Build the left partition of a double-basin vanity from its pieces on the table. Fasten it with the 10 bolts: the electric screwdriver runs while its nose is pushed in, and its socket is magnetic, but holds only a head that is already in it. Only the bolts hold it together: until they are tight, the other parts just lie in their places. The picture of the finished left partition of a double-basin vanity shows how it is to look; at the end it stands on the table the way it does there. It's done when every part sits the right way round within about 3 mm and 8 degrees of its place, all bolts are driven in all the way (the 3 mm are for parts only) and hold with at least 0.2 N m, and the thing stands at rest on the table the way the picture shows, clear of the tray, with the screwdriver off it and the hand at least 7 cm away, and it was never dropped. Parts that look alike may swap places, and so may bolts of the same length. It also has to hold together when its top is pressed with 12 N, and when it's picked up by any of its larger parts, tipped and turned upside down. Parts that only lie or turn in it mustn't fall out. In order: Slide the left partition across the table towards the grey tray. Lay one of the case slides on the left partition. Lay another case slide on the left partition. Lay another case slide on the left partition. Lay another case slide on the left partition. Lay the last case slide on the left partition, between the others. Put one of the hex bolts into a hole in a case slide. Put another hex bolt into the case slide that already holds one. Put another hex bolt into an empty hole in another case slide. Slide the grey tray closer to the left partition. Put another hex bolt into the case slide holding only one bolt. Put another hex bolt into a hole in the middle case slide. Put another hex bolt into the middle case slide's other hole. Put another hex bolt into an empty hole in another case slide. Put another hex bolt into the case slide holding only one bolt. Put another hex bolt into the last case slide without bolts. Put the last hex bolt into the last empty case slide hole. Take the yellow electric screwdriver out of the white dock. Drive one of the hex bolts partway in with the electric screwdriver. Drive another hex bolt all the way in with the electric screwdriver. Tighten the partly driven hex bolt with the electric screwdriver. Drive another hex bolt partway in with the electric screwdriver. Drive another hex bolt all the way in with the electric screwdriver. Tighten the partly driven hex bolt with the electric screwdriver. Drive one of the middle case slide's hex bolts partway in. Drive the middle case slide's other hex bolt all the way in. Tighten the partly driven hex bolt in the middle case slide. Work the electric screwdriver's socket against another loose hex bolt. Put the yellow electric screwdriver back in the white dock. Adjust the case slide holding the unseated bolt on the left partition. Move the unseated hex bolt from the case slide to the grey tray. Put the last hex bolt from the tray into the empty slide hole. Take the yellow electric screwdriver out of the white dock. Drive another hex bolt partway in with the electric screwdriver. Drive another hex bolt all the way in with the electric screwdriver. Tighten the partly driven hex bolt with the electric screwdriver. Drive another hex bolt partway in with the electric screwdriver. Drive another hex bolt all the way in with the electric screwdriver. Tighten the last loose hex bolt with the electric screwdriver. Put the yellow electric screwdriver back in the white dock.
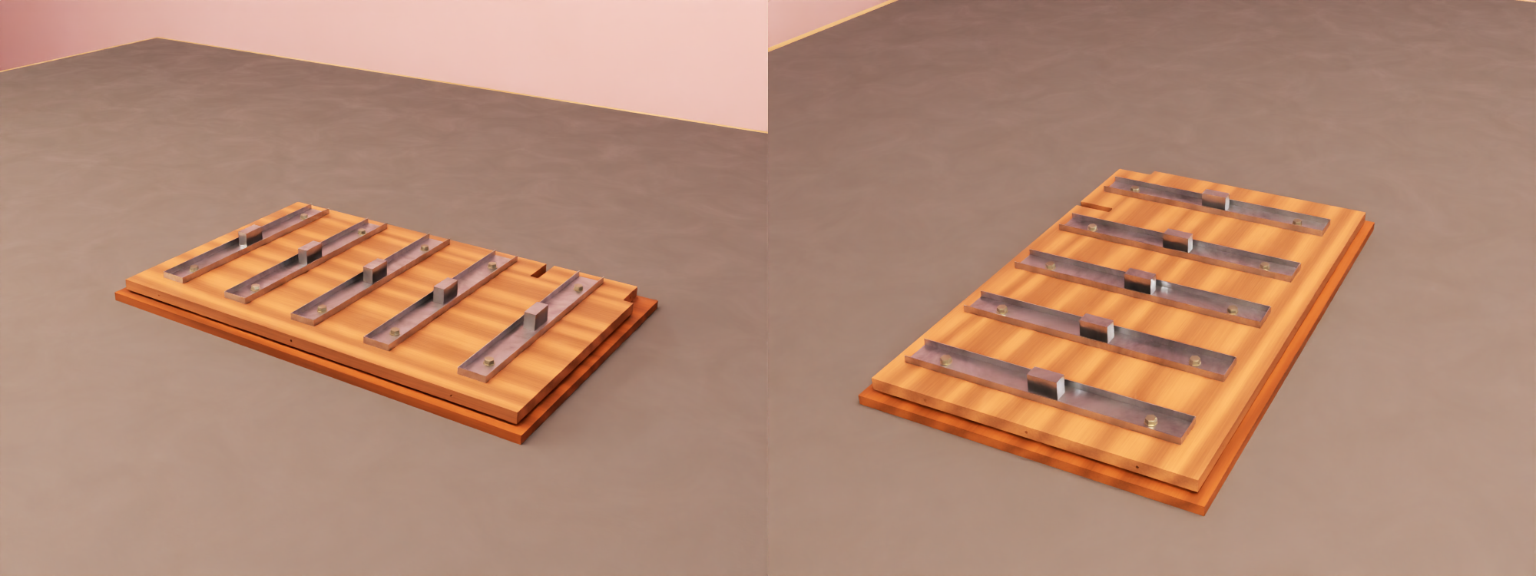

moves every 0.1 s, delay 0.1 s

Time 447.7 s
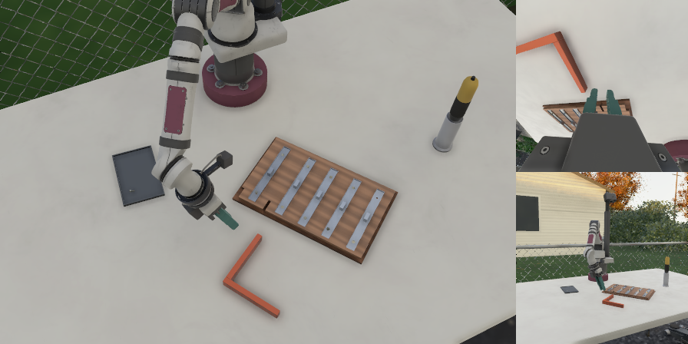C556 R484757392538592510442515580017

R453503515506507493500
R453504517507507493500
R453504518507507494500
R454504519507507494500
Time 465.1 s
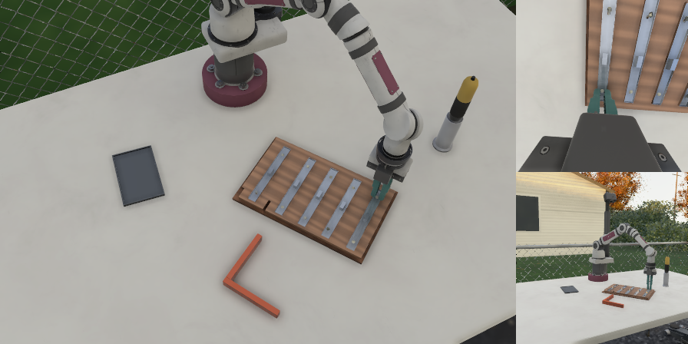C556 R568763412500600500414500550007

R500501500
R500501500
R500501500
hold
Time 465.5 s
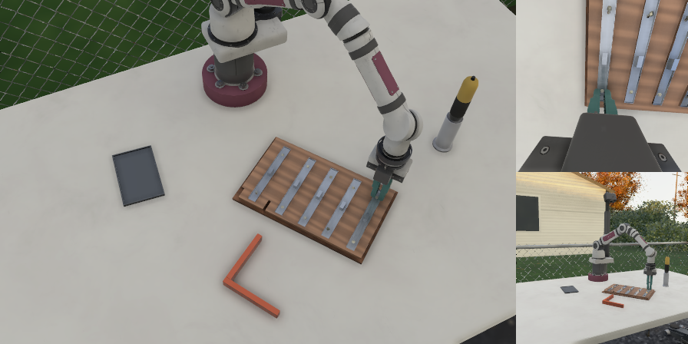C556 R568763412500600500414499550007

hold
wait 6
R500500500500500500514
R500500500500500500504
hold
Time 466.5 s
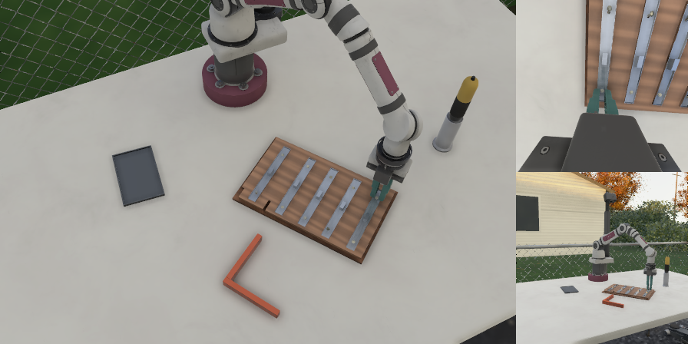C556 R568763412500600500414500550016

hold
hold
hold
hold
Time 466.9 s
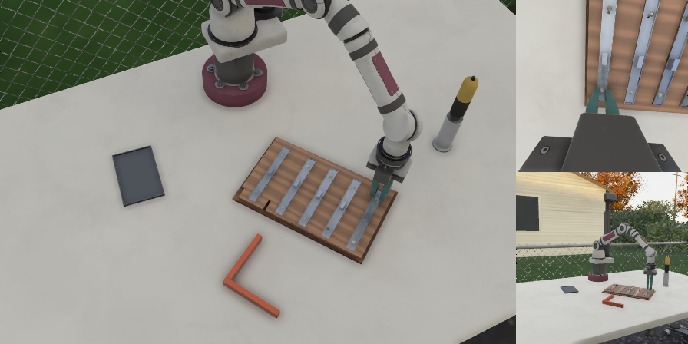C556 R568763412500600500414500550011

hold
hold
hold
hold
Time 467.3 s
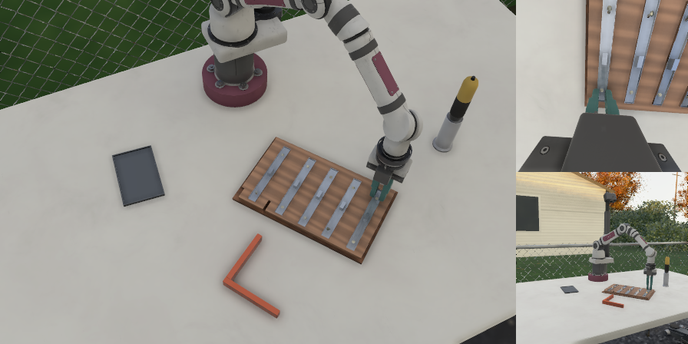C556 R568763412500600500414500550011

hold
hold
hold
hold
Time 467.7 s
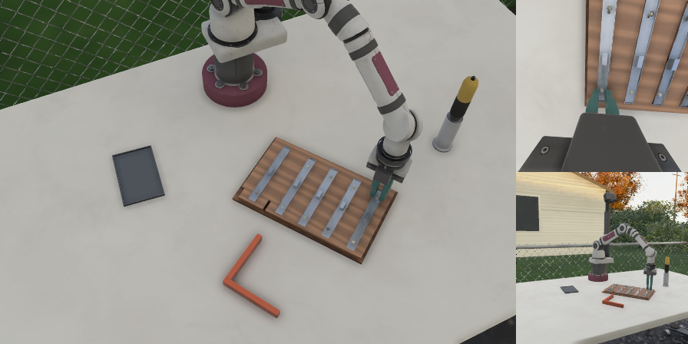C556 R568763412500600500414500550011

hold
hold
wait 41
R500499500
R499497500
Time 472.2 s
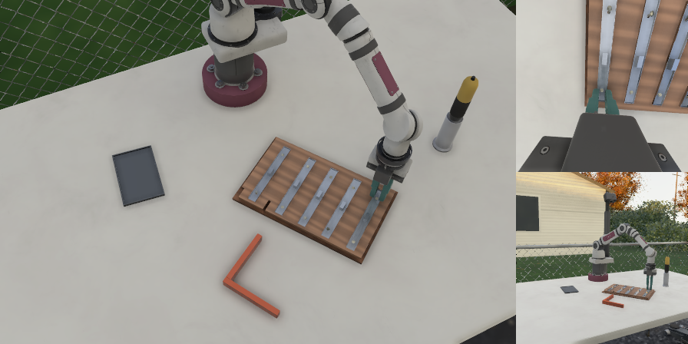C556 R568763412500600500414500550011

R499494500
R500492502500499500540
R501489505499498499540
R502487510497496499540
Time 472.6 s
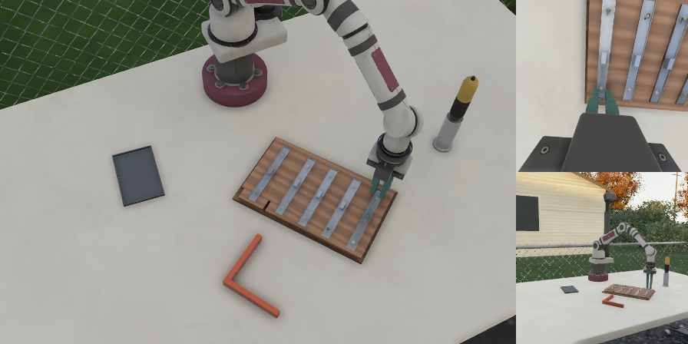C556 R568760413500600499413501549019

R504485519495492498540
R506483528494488497529
R509480536492485497500
R512478541489483497500
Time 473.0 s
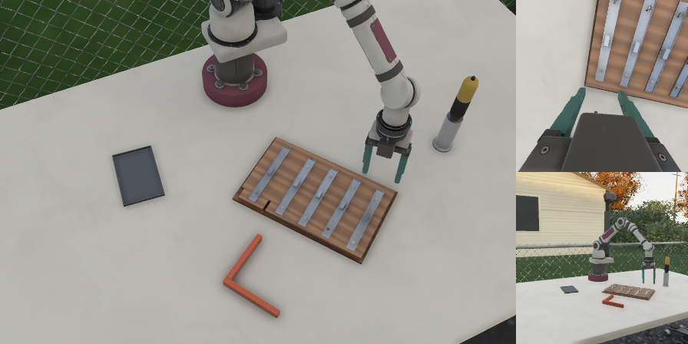C556 R571752424505599490406509533062

R516479540488481498500
R520480538487480498500
R522480536487480499500
R524480535486479500500
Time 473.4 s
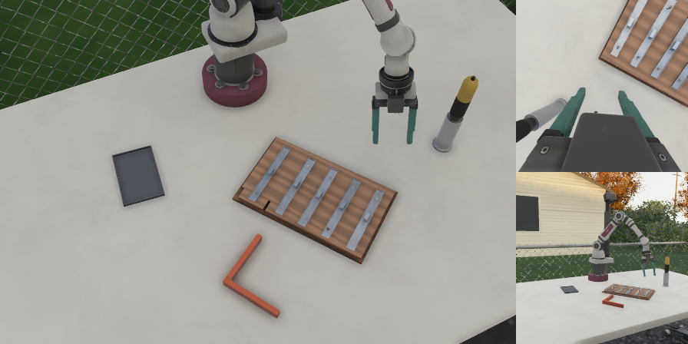C556 R579743441514595472401515502062

R529482533485480501500
R534484532485481501500
R538485529485482502500
R540487526485483502500
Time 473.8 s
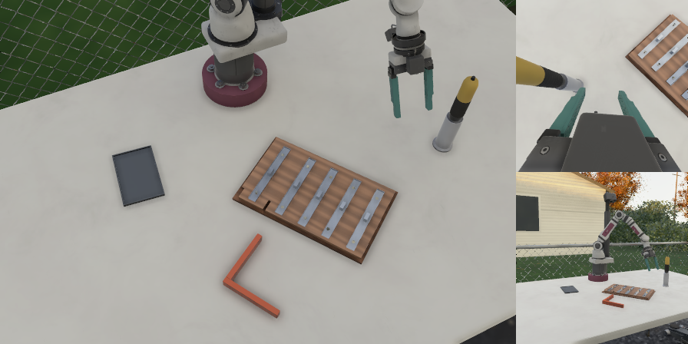C556 R593735454522587456405510471062

R537489522487485502500
R530492519489488502500
R521494513493492501500
R514496507496495500500
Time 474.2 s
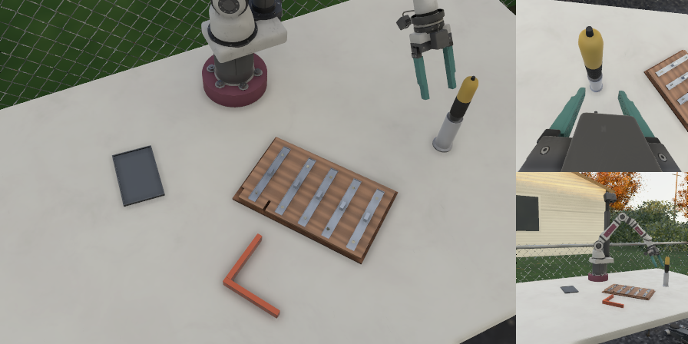C556 R605732462528580447411501455062

R507498503498497500500
hold
hold
hold
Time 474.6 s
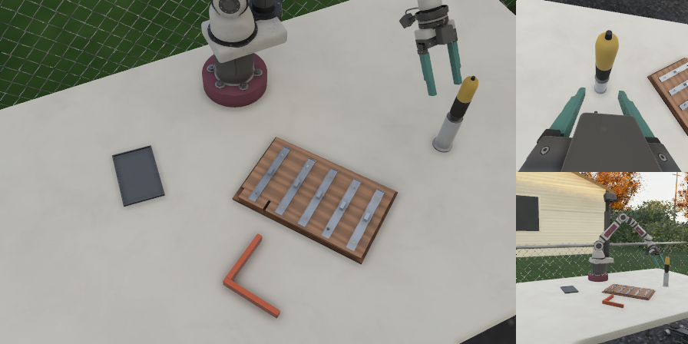C556 R608731464530579446412500452062

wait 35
R500500500500500500503
R502502498
R504505494500500500496
R505508490
R506509488500501500490
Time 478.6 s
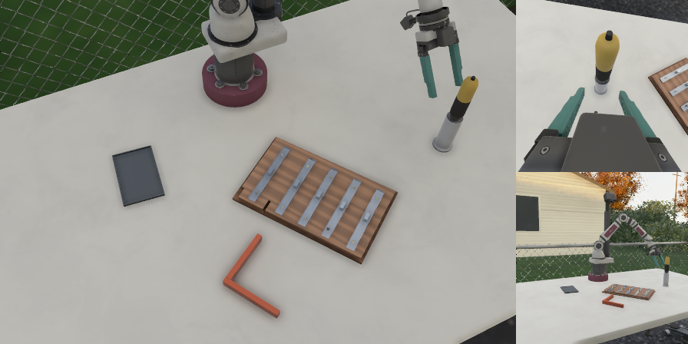C556 R608732462530579446412500452065

R508510487
R509510486500500500497
R509507485
R508503484500500499497
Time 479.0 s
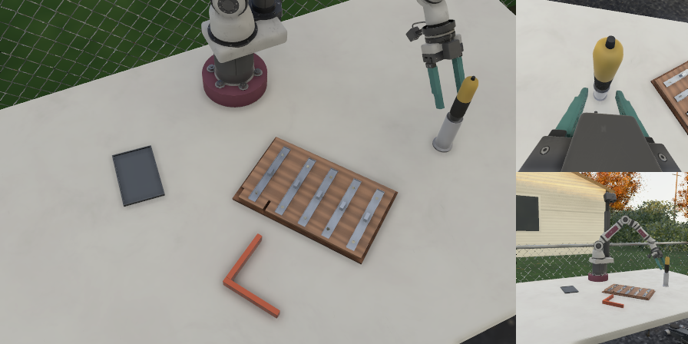C556 R612736457529579446412500452052

R508501485
R507500488
R505499490
R504499493
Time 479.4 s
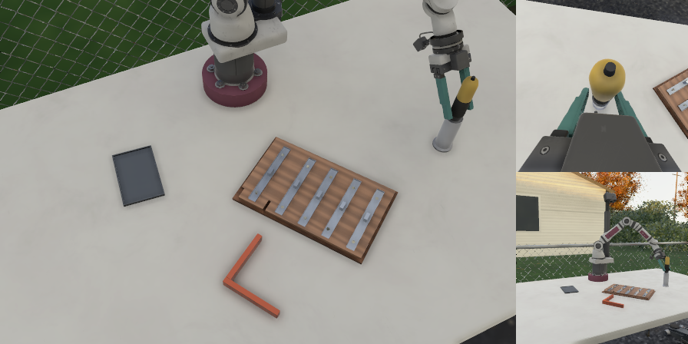C556 R615737450529579446412500453049

R503500495
hold
hold
R500500499499500500460
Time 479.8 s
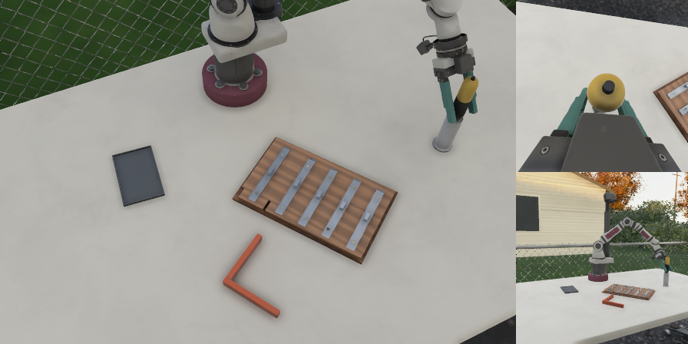C556 R616737448529579446412500453049

R500500499499500500460
R500500500500500500460
R500500501500500500466
hold
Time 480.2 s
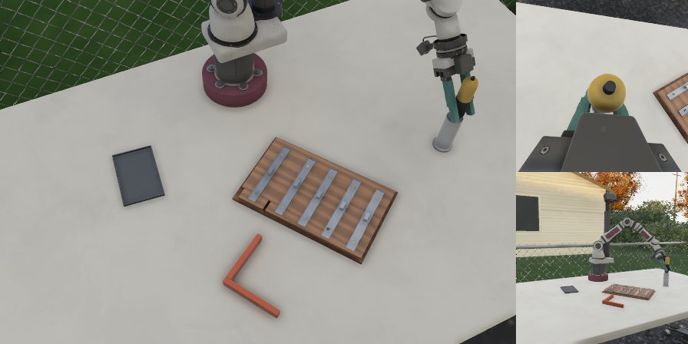C556 R616737448529579446412500452033

hold
hold
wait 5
R500499500
R500498500
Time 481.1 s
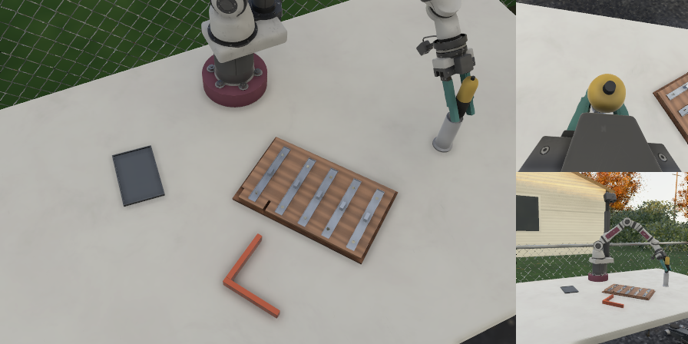C556 R616737448529578445412500452033

R500494501
R500486500
R500478500
R500471499
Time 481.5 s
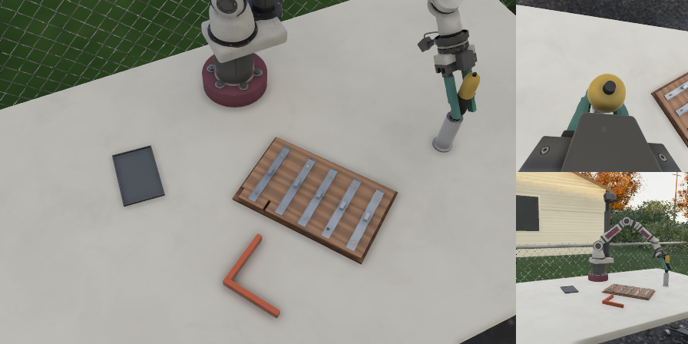C556 R616733448529579446412500452033

R500467499
R500464499
R500463500
R499465499
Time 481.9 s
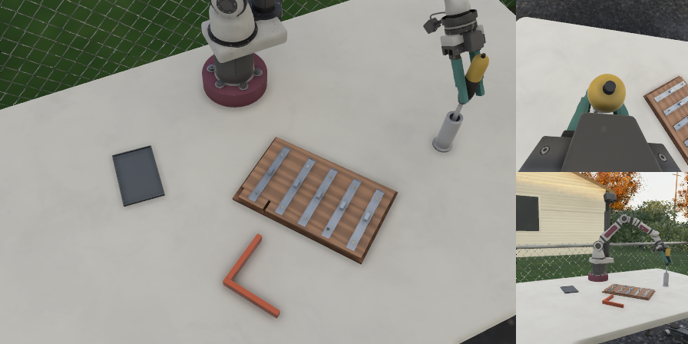C556 R616717448529579446412500452033

R498470495500500500500
R494478489
R489486484
R489493484
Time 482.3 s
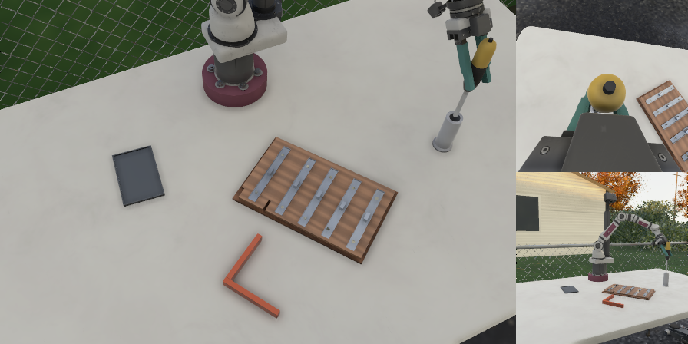C556 R614708445530579446412500452033

R491498486
R495499492
hold
hold
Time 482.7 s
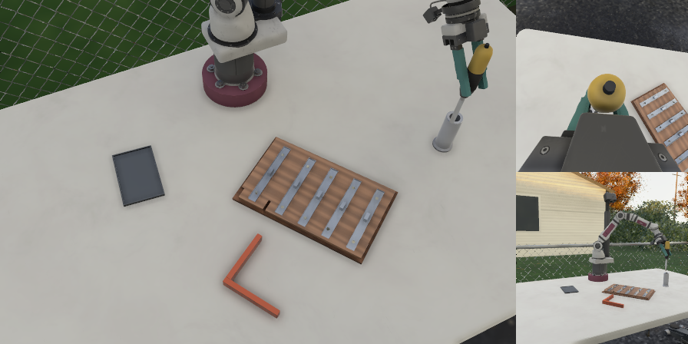C556 R611707440529579446412500452033

hold
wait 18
R496501496501503500500
R490504491501507500500
R481509483501513501500
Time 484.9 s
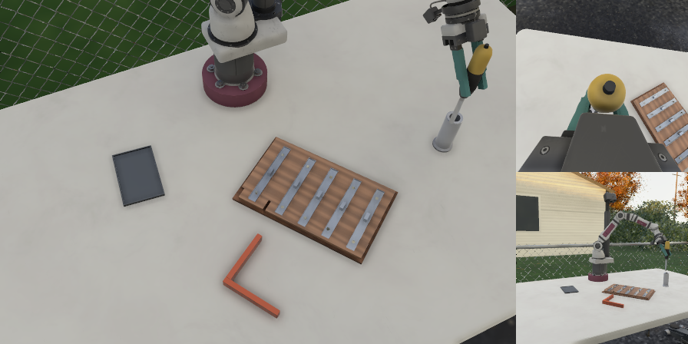C556 R610707439528579445411500455033

R473514475502518501500
R466518470502522501500
R462520469502525501500
R460521470501526501500
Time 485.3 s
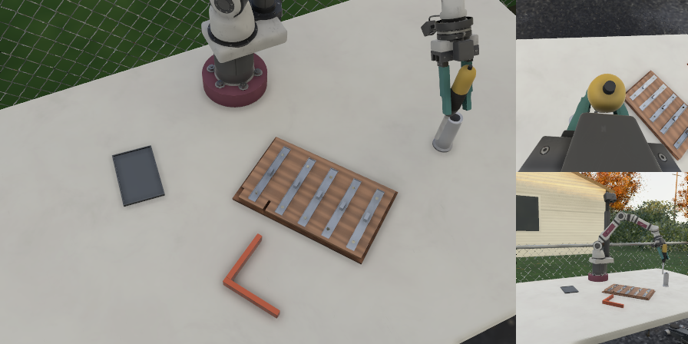C556 R598714427511581442402500481033

R460521471500526501500
R460519472499526501500
R460517474498526501500
R462516478498525501500
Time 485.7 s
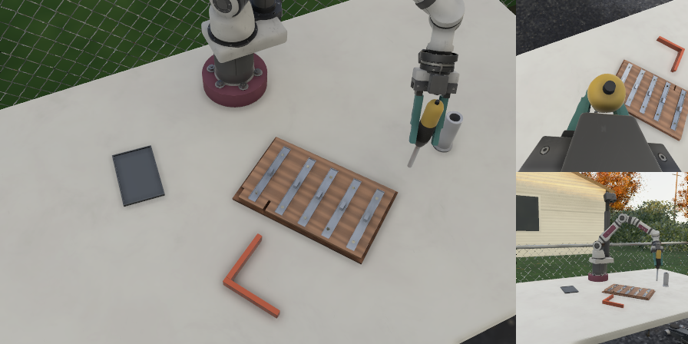C556 R582722416491581442401500515033

R466515482498522501500
R474511487498516501500
R482508492498511501500
R490504496499506501500
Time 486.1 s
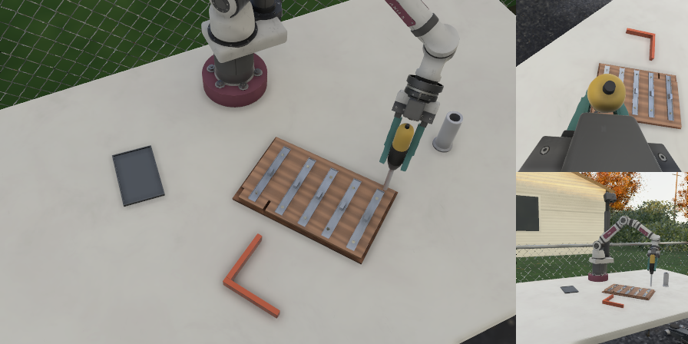C556 R568729408473580446411500545033

hold
hold
hold
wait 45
R500501499
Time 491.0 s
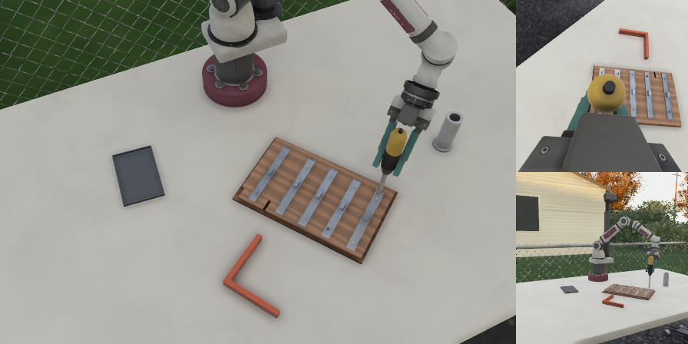C556 R566730407469579447413499549033

R499503497
R499505498
R500505499
R500504500
